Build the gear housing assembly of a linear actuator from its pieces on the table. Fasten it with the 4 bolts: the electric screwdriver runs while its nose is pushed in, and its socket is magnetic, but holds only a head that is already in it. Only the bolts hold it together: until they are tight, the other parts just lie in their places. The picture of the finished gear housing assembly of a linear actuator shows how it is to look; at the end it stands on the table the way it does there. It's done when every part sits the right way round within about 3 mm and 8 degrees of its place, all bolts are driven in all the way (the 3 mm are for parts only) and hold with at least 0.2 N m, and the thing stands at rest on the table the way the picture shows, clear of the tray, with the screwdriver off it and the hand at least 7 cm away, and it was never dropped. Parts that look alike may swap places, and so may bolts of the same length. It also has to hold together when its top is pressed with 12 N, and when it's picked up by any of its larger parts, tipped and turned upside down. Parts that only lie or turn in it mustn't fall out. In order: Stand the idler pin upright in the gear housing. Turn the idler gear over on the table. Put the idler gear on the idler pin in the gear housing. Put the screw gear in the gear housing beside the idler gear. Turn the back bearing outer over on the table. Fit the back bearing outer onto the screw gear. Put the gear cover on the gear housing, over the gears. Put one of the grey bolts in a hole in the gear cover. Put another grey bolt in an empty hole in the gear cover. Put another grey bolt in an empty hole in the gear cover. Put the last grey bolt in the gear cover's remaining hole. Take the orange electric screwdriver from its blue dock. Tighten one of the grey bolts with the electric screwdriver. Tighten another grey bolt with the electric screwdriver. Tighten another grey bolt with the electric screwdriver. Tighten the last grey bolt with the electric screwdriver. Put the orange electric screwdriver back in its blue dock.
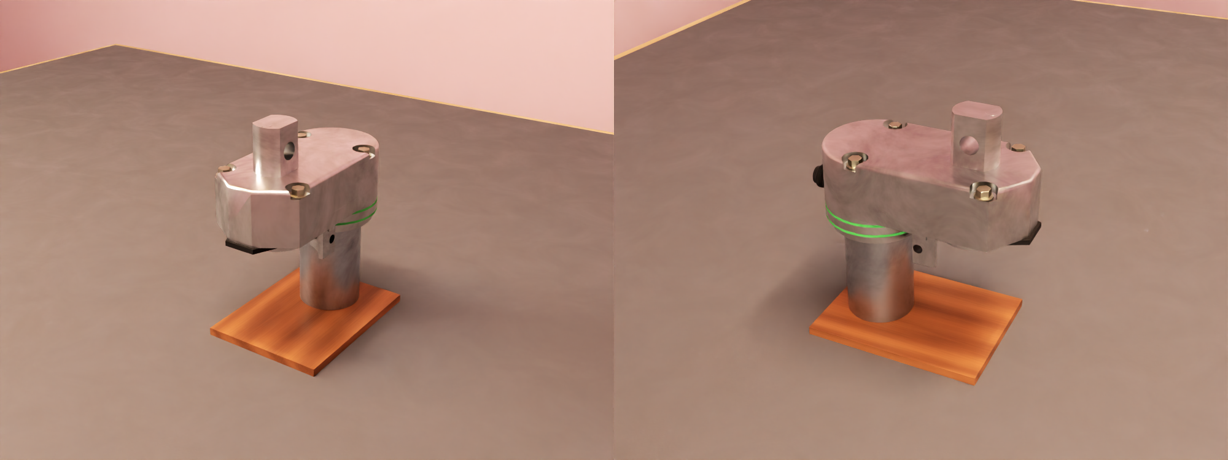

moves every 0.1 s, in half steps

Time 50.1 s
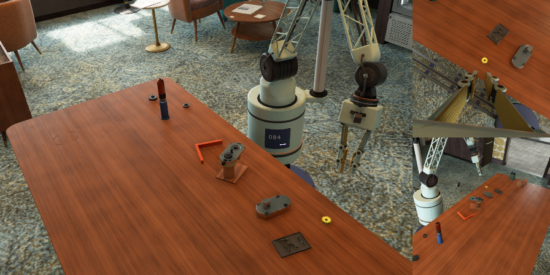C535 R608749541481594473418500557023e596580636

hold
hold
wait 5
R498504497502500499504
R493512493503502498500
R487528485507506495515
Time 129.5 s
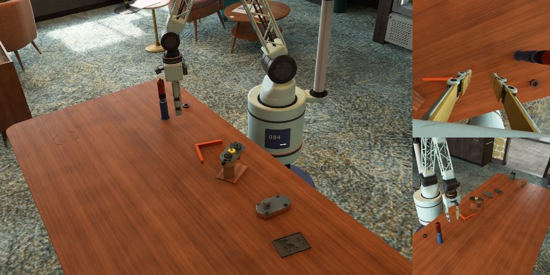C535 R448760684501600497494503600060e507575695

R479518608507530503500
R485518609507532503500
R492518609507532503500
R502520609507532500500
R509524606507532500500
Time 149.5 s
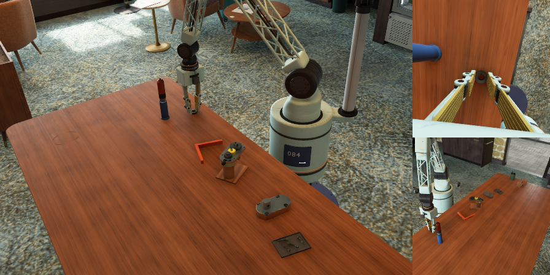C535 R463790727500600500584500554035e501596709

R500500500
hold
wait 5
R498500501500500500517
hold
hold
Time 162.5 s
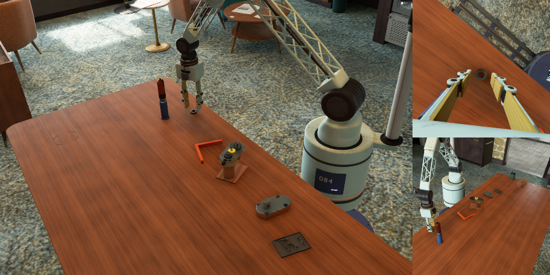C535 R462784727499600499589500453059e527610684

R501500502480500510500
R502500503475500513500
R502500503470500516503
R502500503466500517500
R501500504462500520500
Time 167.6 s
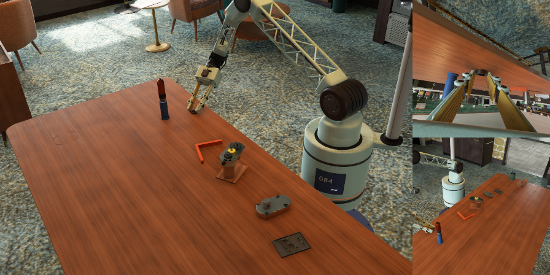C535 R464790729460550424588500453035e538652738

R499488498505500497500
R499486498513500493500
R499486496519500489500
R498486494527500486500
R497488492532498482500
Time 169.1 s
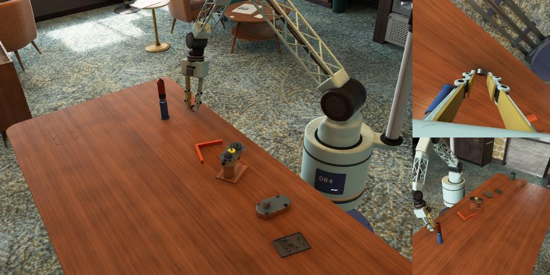C535 R462784726489597480588501453035e531613694

R494502492538500478500
R494502492539500479500
R495504493539500479500
R497504492539500479500
R495506493539500479500
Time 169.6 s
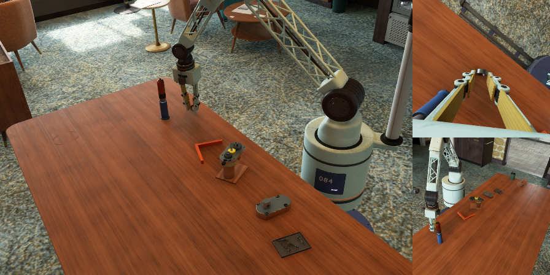C535 R461785724506599511588500453035e521611677

R495506493539500479500
R497506495538500480500
R495506496534498483500
R496506498528498485500
R496504498522500489500
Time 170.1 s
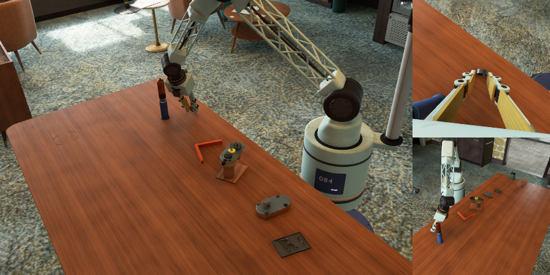C535 R460786722520590538589500454035e509616664

R499504498514500492500
R499502498509500496500
hold
R501500502
hold
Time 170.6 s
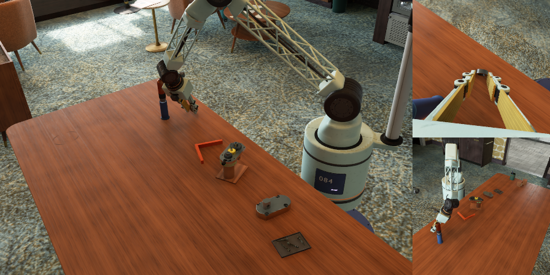C535 R460787722523586545589500454035e506619661

hold
hold
R500502500
R500504500
R500506500
R500508500
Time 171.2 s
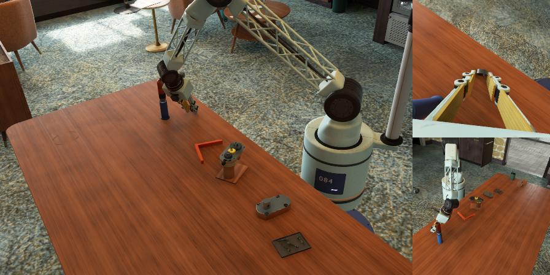C535 R460788722523587544589500454035e505619661

R500510500
R500510500
R500508500
R500506500
hold
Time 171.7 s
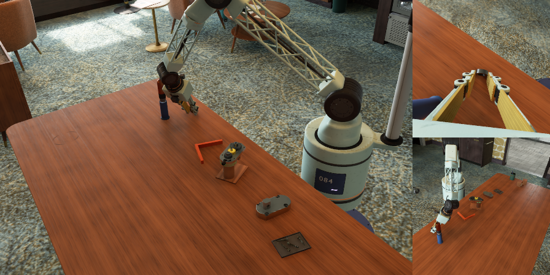C535 R460789722524586545589500454035e504621661

R500500500
hold
hold
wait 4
R500500500500500500514
hold
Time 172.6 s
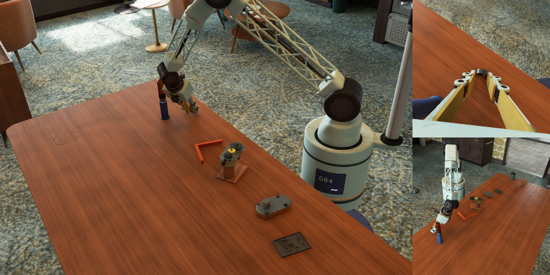C535 R460789722523587544589500454036e505620661

hold
hold
R500500500498500501500
R501498502497500502500
R503496505492500503500
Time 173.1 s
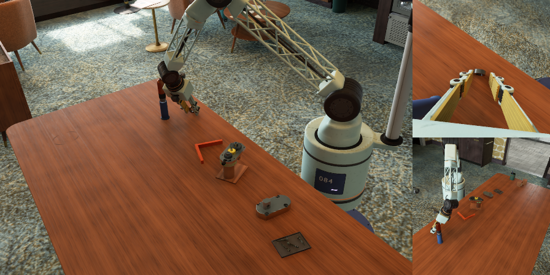C535 R460789722523587543589500454050e505620662

R504492509487500507500
R505490511481500508500
R507488513477500512500
R507490513472500515500
R505492511467500516500
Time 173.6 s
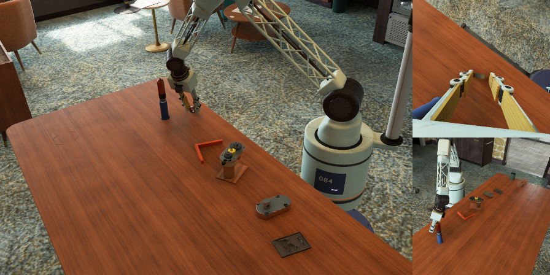C535 R461787725516594529589500454050e514614670

R503494508466500517500
R503496508464500518500
R504498509462500520500
R504500509461500521500
R503500508461500521500
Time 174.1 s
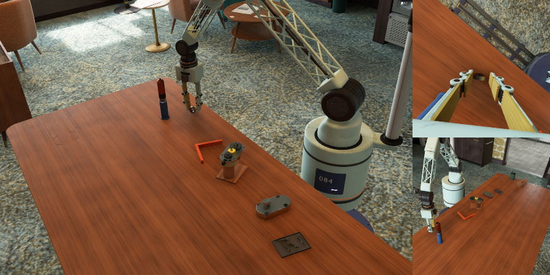C535 R463786727500600498589499454050e525612684

R503500508462502520500
R504504509462502520500
R505506511462500522500
R507508513463500521500
R507510513467500519500
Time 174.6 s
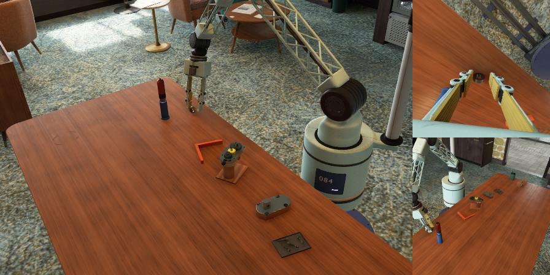C535 R464787730484594469589499454050e532617702

R504510512470500516500
R504510509478500513500
R502508506484500509500
R501506502
R501506502497502502500
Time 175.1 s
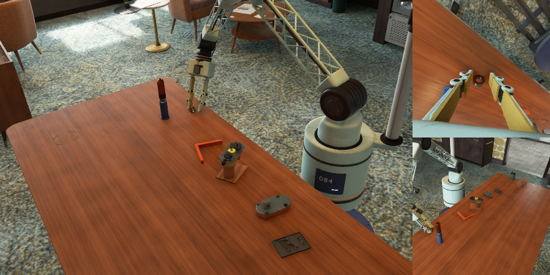C535 R465789732477587456589500454049e535625713

hold
R502502499498500501500
hold
R500502500500500500490
R500502500500500500490
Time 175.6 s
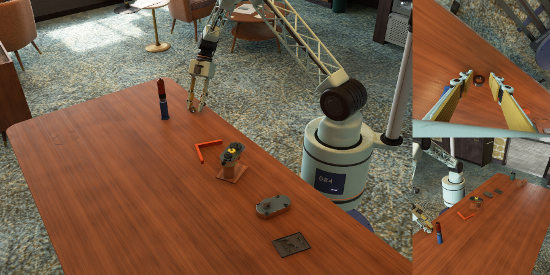C535 R465789732477586456589500454050e535625714

R500502500500500500490
R500502500500500500460
R500500497502500499461
hold
hold
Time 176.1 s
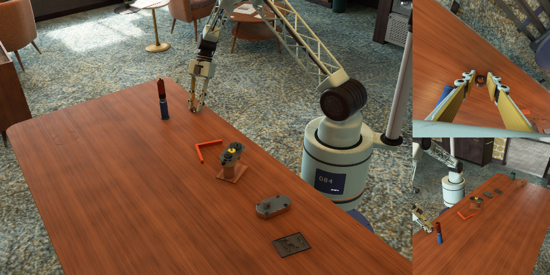C535 R465789731477587456589500454035e535625713

hold
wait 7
R501498502
R500496500
R499492498503500498500
R499488498508500494500
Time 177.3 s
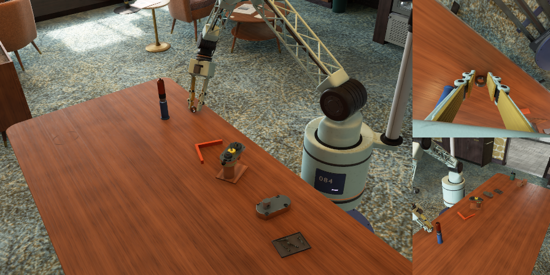C535 R465788731478587457589500453035e535624713

R499486498516500491500
R498488497523500488500
R497490495530500484500
R497490495535500480500
R497494495539498479500
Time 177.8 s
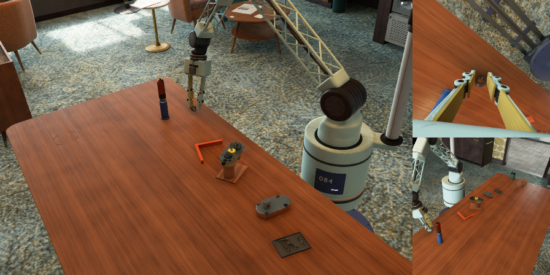C535 R465785730488597477588500453035e533616700

R495494493539498479500
R495496493539500479500
R495496493539500479500
R494496492539500479500
R494498492538500478500
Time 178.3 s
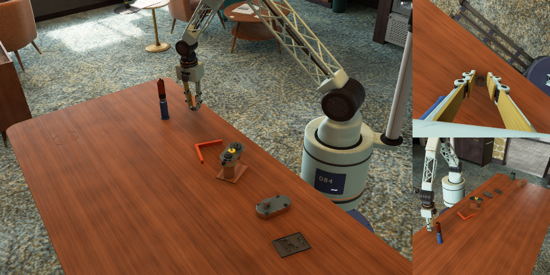C535 R464785729505600508588500453035e525611683

R494498492538500480500
R494500492538498480500
R494502492539498479500
R493504493539500479500
R494504495539500479500
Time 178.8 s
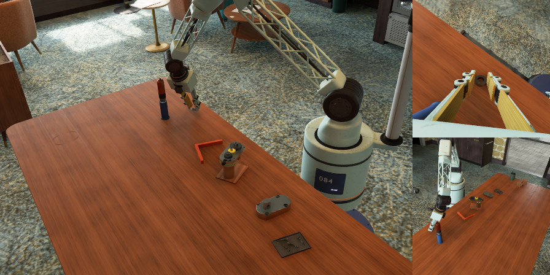C535 R463785727521590538588499453035e513615668

R495504493539500479500
R495506493539500479500
R494508492539500479500
R494508492539498479500
R495508493540498481500
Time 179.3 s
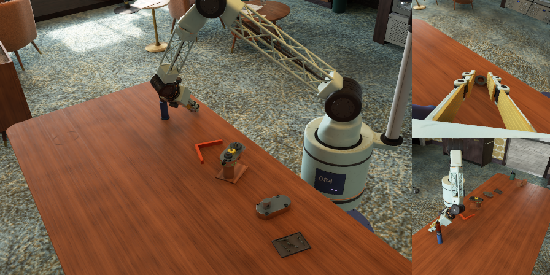C535 R461787725534570563588499453035e497628656

R495506493537498483500
R495508493531498485500
R498508494523500488500
R498506497517500490500
hold
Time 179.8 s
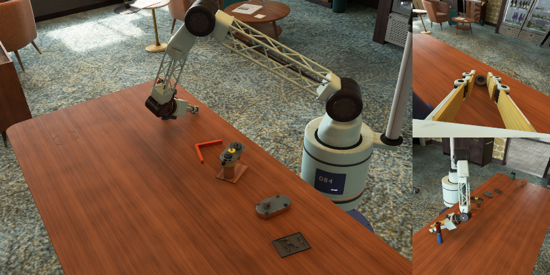C535 R461788724540551576589499453035e485642648

hold
hold
hold
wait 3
R500502500
R500506500
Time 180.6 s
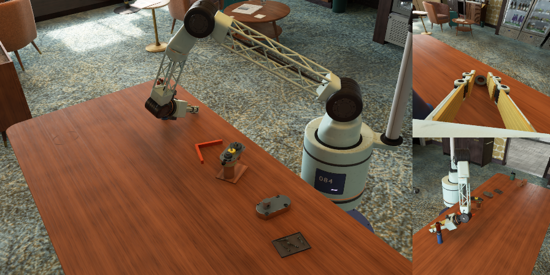C535 R461789724540551576589499454035e484643648

R500510500
R502510499
R502510499
R500510500500500500500
R500500500500500500500
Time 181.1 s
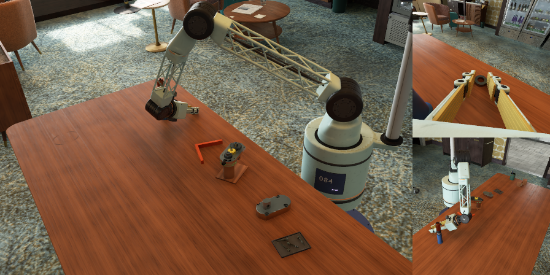C535 R461790724540550577589499454035e483645648

hold
hold
hold
hold
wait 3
R500500500499500498518
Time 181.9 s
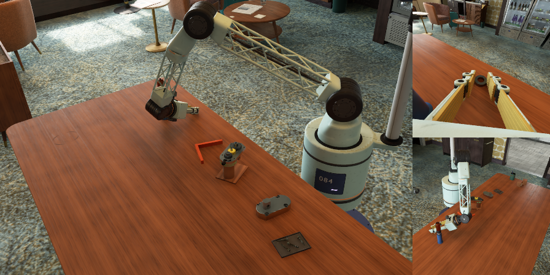C535 R461790724540550577589500454035e484645648

hold
hold
hold
hold
hold
R500498500
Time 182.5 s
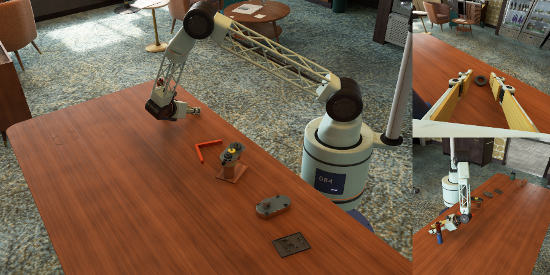C535 R461790724540550576589499454054e484645648

R500494500
R501488502497500502505
R501484502492500506500
R502482503484500509500
R502484503477500512500
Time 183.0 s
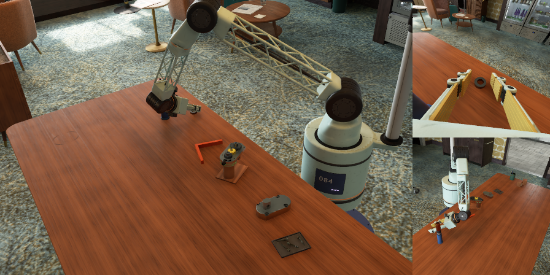C535 R461787725538557573589499454059e487639649

R505486507469502515500
R505490507464502518500
R503494508462500520500
R503496508461500521504
R503496508461500521500
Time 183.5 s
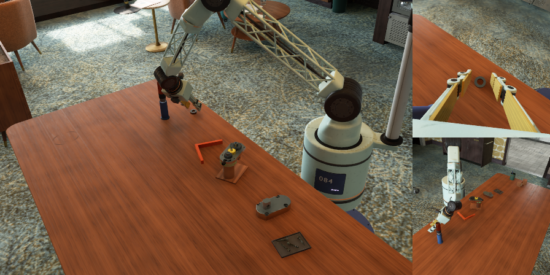C535 R462785726528581552589499454061e502622659

R504496509461502521500
R503498508460500519497
R502498506458500520500
R502498503459500522500
R500498503461502521500
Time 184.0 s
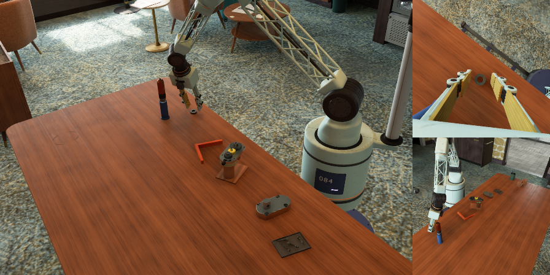C535 R463784727513596523589499454060e517612672

R498498501462500520500
R496500498467500519500
R499498498472500515500
R499500498478500511500
R499500498487500507500
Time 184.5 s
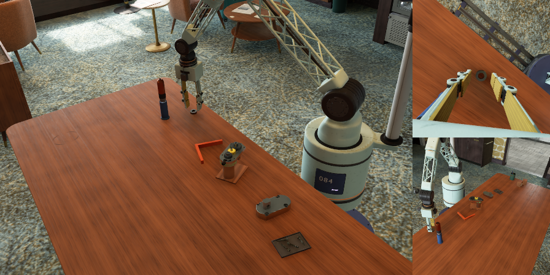C535 R462784727501600501589499454060e525611683

hold
hold
R500500500498500501500
hold
hold
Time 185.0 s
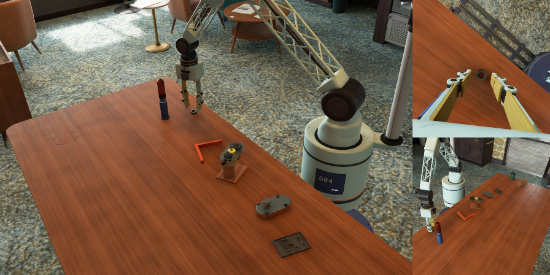C535 R462784727500600500589500454060e526611684

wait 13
R500500500500500500503
R500502500500500500503
R502506499500500500495
R502512499
R502516499
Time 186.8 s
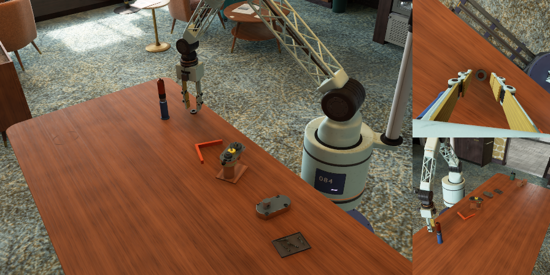C535 R462785727500600500589500454056e526611684

R500518500
R500520500
R500518500
R500512500500500500503
R500506500
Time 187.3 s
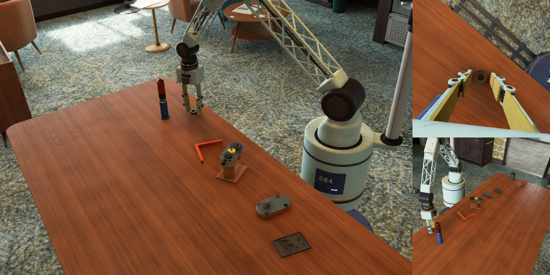C535 R463789727500600500589500454058e524614685

R498504501500500500460
R500502500500500500460
R500500500500500500460
R500500500500500500460
R500500500500500500464
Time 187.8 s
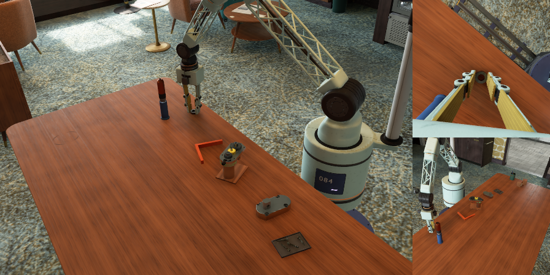C535 R462790727500600500589499454035e523614686

hold
hold
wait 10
R500496500
R500492500
R500482500
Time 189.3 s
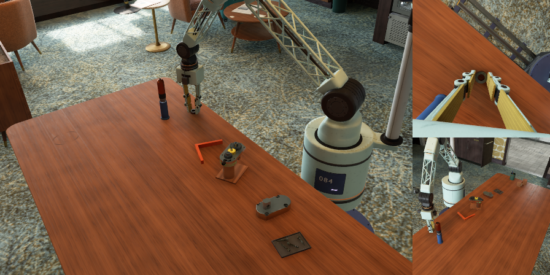C535 R462789727500600500589500454035e524613685

R500472500
R500454500
R500438500
R500420500
R498408501
